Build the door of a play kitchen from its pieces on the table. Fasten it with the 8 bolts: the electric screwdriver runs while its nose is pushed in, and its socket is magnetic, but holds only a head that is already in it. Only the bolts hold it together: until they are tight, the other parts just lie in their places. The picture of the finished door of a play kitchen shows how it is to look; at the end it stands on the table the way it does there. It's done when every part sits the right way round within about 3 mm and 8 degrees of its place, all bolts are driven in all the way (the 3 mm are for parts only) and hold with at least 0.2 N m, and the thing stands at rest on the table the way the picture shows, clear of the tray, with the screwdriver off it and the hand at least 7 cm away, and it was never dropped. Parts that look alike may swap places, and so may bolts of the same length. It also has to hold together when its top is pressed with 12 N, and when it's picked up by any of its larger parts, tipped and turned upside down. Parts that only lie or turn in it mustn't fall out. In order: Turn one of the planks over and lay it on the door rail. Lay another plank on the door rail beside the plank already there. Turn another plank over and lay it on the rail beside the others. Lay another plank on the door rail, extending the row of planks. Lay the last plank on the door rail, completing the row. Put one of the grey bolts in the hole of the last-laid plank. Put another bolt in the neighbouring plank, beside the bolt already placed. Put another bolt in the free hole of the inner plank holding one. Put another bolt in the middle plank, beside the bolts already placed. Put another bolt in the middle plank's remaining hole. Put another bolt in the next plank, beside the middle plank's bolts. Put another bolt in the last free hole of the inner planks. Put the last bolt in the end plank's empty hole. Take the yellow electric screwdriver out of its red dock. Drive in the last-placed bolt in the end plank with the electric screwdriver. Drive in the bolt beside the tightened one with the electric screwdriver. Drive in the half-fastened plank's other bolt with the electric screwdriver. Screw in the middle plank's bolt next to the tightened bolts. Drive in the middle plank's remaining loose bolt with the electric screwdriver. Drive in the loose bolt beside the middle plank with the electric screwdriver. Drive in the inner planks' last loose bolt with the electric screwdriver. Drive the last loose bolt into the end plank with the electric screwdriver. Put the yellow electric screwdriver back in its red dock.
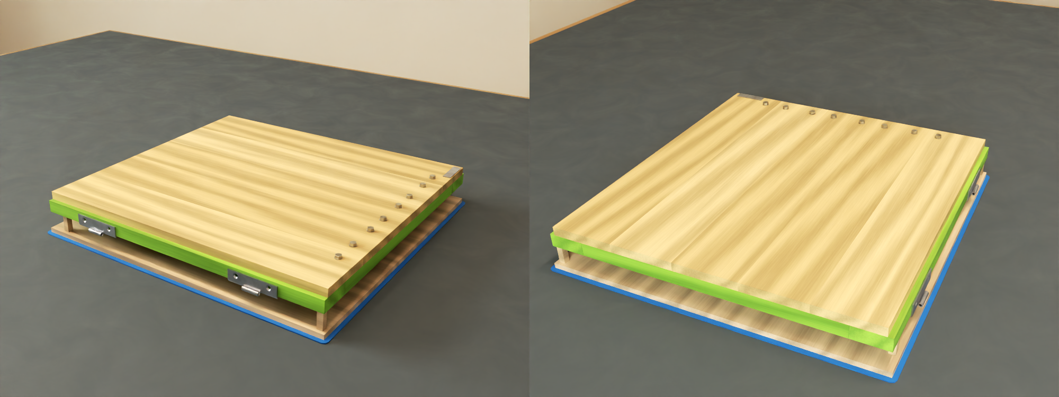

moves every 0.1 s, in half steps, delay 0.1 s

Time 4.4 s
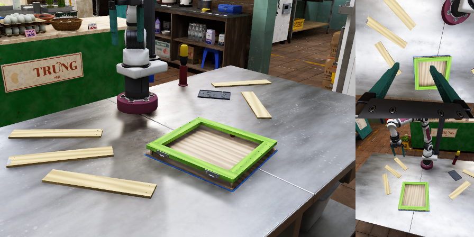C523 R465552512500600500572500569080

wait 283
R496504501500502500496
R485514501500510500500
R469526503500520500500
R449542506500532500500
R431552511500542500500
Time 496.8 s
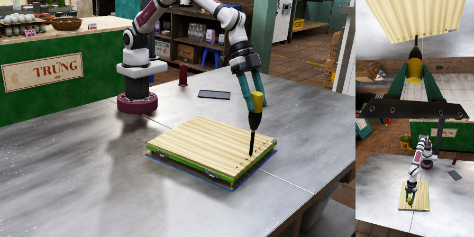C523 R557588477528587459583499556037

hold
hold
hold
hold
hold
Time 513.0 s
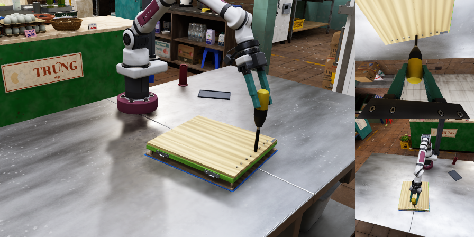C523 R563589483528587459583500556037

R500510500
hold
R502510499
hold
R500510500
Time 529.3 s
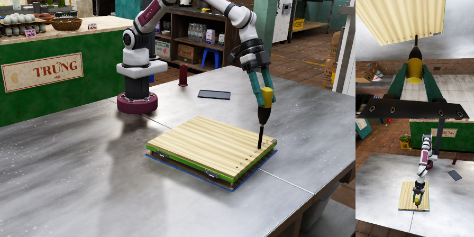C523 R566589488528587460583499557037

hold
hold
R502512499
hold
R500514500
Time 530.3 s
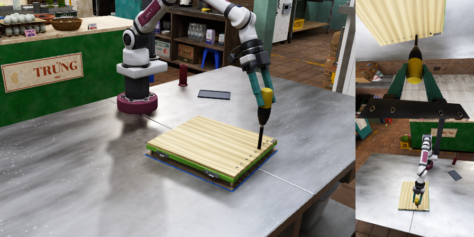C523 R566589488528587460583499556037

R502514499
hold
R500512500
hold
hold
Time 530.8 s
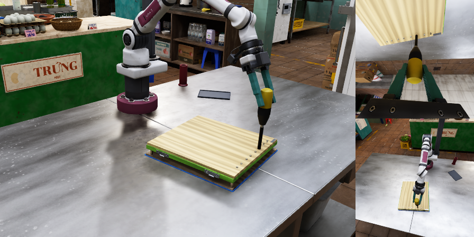C523 R566589488528587460583499557037

hold
R502512499
hold
R500512500
hold
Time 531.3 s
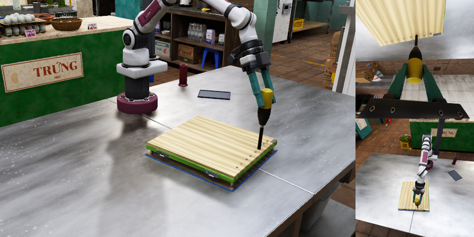C523 R567590488528587460582500558037

hold
hold
hold
hold
hold
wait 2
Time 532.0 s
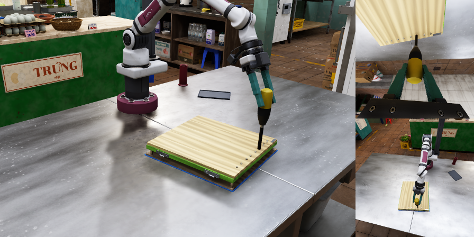C523 R566590488528587460583499557037

R502498499
R502482499
R504478505
R508476510
R514484520
R521492528497502499500
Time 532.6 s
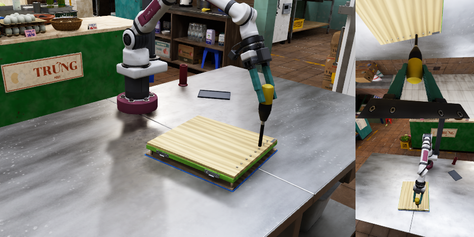C523 R568586489528587460583499556037

R519498529
R515500522
R507498512
hold
hold
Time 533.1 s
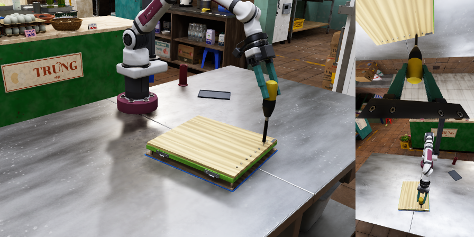C523 R571585495528587459583499556037

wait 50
R500500500
hold
R500502500
R500504500
R500506500
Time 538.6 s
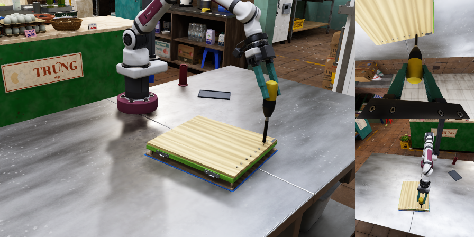C523 R571586495528587459583499556037

R500506500
R500504500
R500504500
hold
R500504500
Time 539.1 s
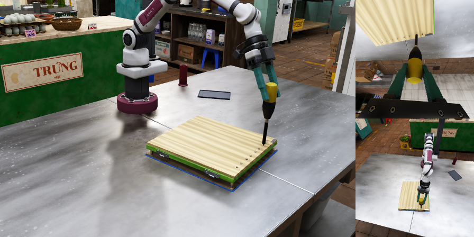C523 R571587495528587459583499556037

hold
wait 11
R500506500
R501508502
R501510502
R500510500
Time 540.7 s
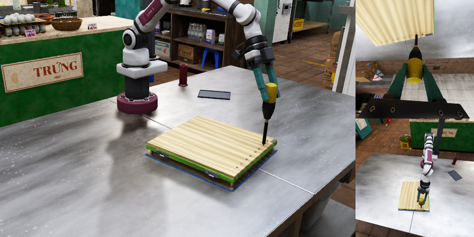C523 R571588495528587459583500556037

R500512500
hold
R500512500
R500512500
hold
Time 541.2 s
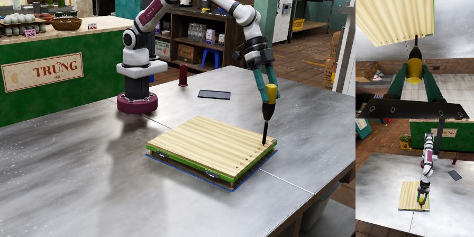C523 R571588495528587459583500556037

R500512500
hold
R500514500
hold
hold
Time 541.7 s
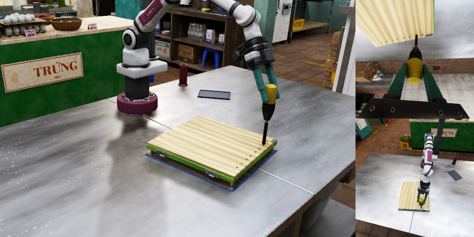C523 R571588495528587459583500556037

R500512500
hold
hold
R500512500
hold
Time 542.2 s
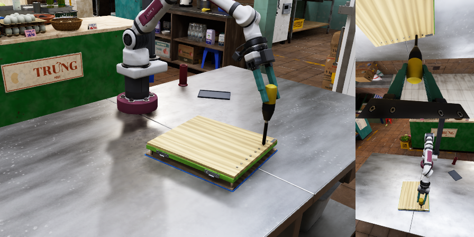C523 R571589495528587459583500556037

R500512500
R500514500
hold
hold
hold
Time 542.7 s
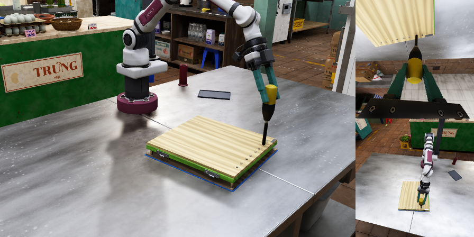C523 R571589495528587459583500556037

hold
hold
R500514500
hold
hold
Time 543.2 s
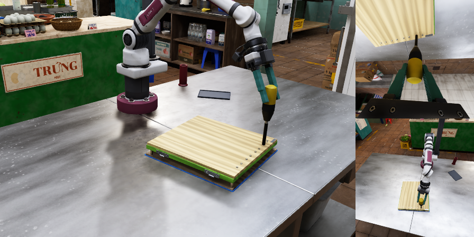C523 R571589495528587459583500556037

hold
hold
hold
R502514499
hold
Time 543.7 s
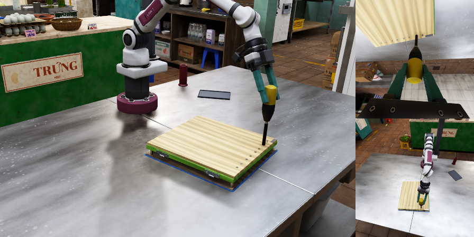C523 R571589495528587459583500556037

hold
hold
hold
R500514500
hold
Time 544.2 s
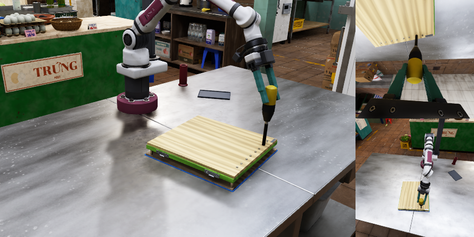C523 R571589495528587459583500556037

hold
hold
hold
hold
hold
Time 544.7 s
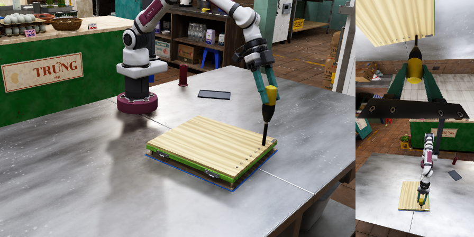C523 R571589495528587459583500556037

R500512500
hold
hold
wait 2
R500510500
R500498500
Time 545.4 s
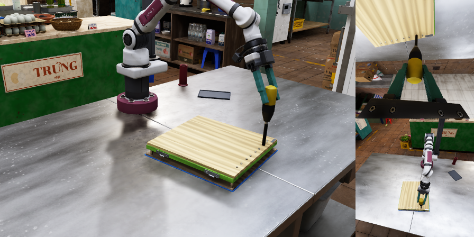C523 R571589495528587459583500556037

R501482502
R504478505
R507476508
R511484513
R516490520
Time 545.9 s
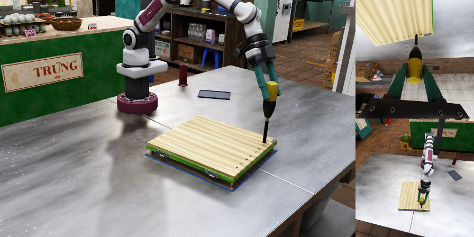C523 R572586496528587459583499556037

R516496520500498500500
R512500515
R505500509
hold
hold
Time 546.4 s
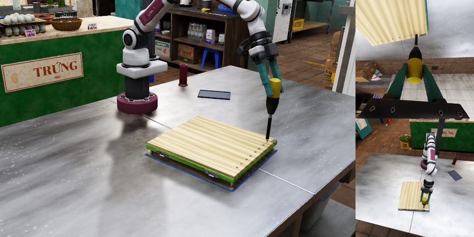C523 R575585500528587460583499556037

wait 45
R500500500
R501504497
R501506497
R500504500
R498504501
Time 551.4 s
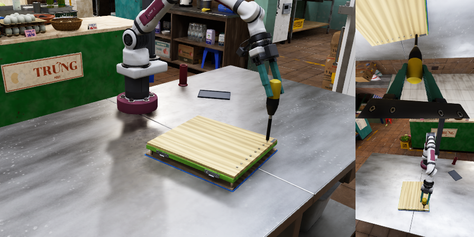C523 R575586499528587460583499556037

R500504500
R500506500
R500508500
R500508500
hold
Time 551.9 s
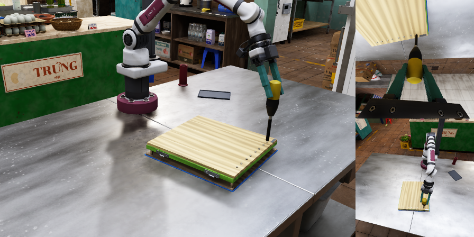C523 R575587499528587459583499556037

hold
hold
hold
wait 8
R500504500
R501508502
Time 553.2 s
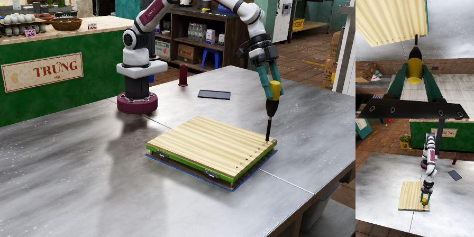C523 R575587499528587460583499556037

R501510502499500498500
R500512500
R500510500
R500510500
R500510500
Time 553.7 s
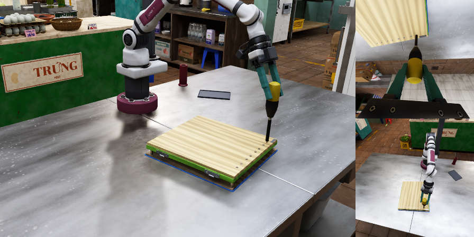C523 R575588500529587459583499556037

R500512500
hold
R502512499
hold
R500512500
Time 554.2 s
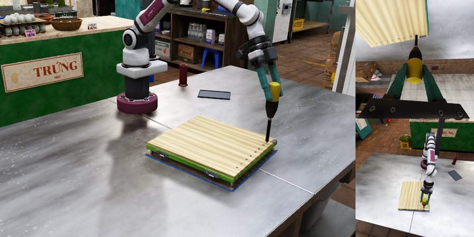C523 R575588500529587459583499556037

R500512500
hold
R502514499
hold
hold
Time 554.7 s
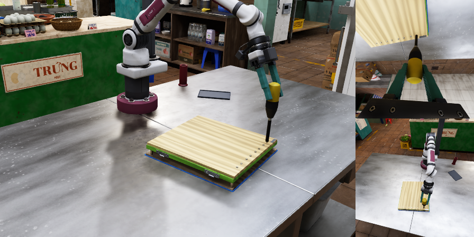C523 R575589500529587459583499556037

R500512500
hold
hold
R502514499
hold
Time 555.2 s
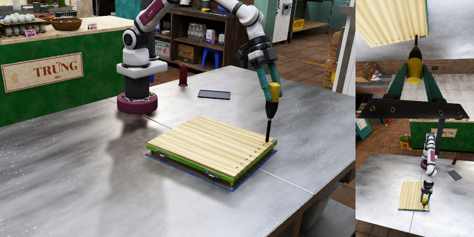C523 R575589500529587459583499556037

R500512500
R500512500
hold
hold
R502514499
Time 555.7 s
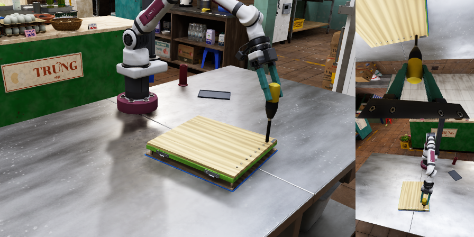C523 R575589500529587459583499556037

hold
hold
hold
R500512500
hold
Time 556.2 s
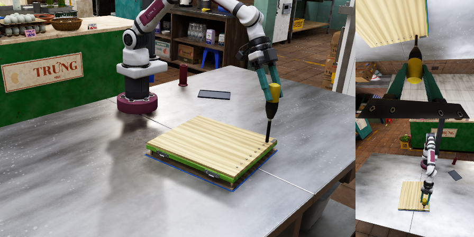C523 R575589500529587459583499556037

R500512500
hold
R502514499
hold
R500512500
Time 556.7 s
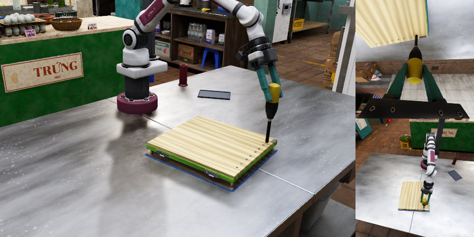C523 R575589500529587459583499556037

R500512500
hold
hold
hold
hold
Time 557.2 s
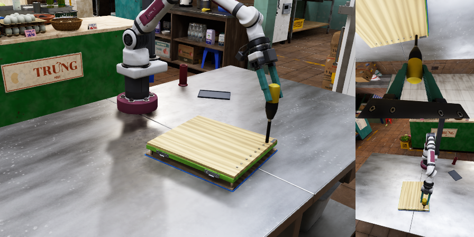C523 R575589500529587459582499557037

hold
R500512500
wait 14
R500510500
R502496499
R503478503
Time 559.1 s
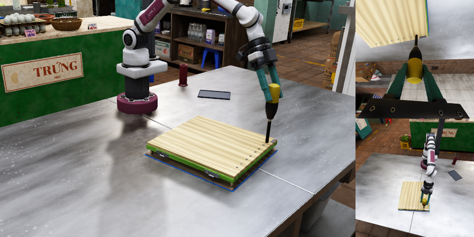C523 R575589500529587459583499556037

R505458524500504500500
R507442548502508499500
R509450576500512500500
R509462595500514500500
R507472604500514500500
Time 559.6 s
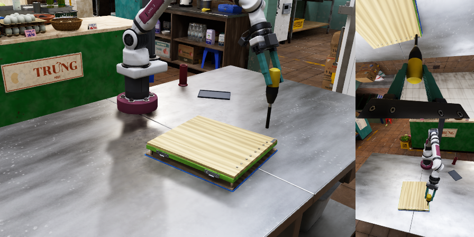C523 R577578514525587457587499550037

R503478606502514499500
R501482606502514499500
R499482607500516500500
R494484609500516500500
R490486610502516499500
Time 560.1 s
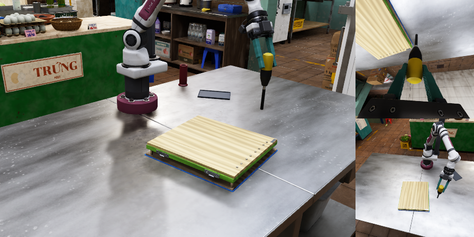C523 R576574541520586454593499538037

R487490609503516501500
R485492608503516501500
R482492607500516500500
R478492606500516500500
R475492605503516501500
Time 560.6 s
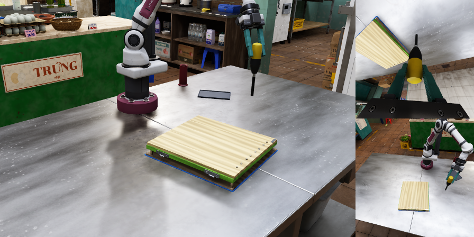C523 R572572569513586452597499525037

R475490605503516501500
R471490607500516500500
R467494606500516500500
R464494603502516499500
R461494602503516501500
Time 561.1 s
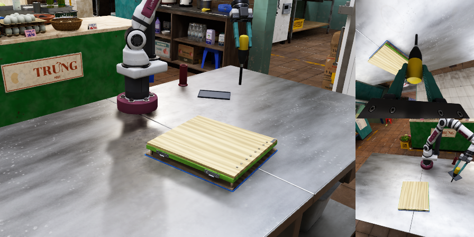C523 R564570596507587451599499511037

R458492601503516501500
R456494600501518502500
R455494598500518500500
R452494595500518500500
R449494592503518501500
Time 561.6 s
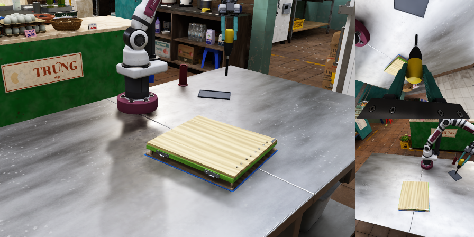C523 R553568621499587450600499496037

R447494592503518501500
R442496592500518500500
R438496591500518500500
R437498589501518502500
R436498588501518502500
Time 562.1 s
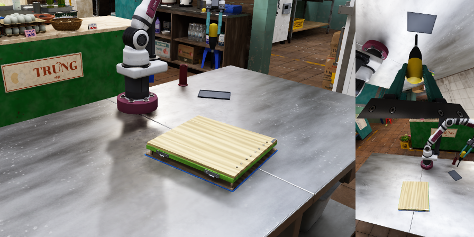C523 R538567645491587451598499481037

R432500587501520502500
R429500586502520499500
R427502585502520499500
R428504582501520502500
R431510573501520502500
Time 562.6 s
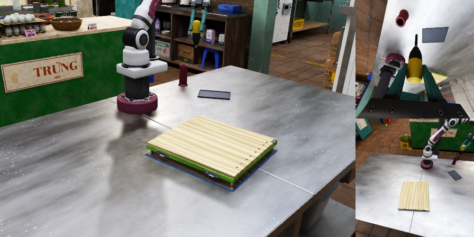C523 R520568666483587454594499465037

R438514562501518502500
R454518543501512502500
R473520525500508500500
R489514510
hold
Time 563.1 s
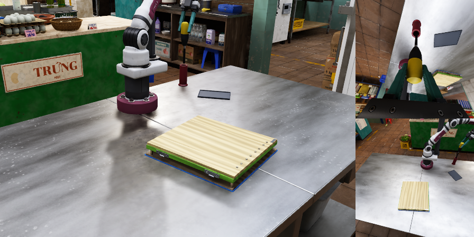C523 R510572676479587455590499456037

hold
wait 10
R500508500
R498524501
R500540500
R500552500
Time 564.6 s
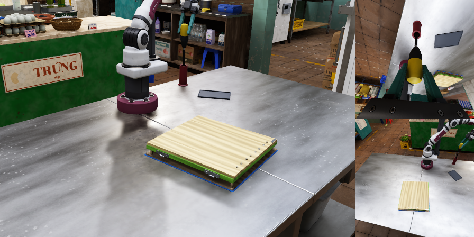C523 R510576676479587456590499456037

R500554500
R500552500
R501546502
R501542502
R501538502
